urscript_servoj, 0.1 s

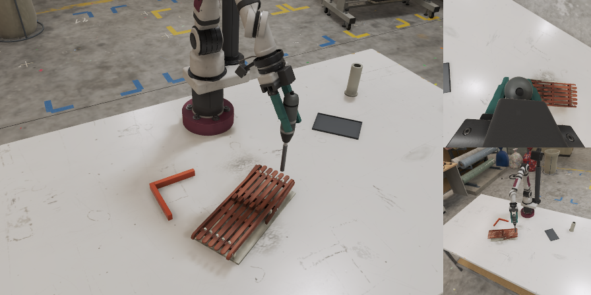R joints 2 3 123 17 37 -59, 393 39 232, 42 21 -88, 46 -89 1, 36. Camera 1057 -483 827, -69 35 -63, 45 89 0
servoj([0.0433, 0.0595, 2.1428, 0.2938, 0.6431, -1.0349])
rq_move(141)

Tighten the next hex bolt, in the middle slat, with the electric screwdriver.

servoj([0.0447, 0.0572, 2.1419, 0.2932, 0.6472, -1.0367])
rq_move(172)
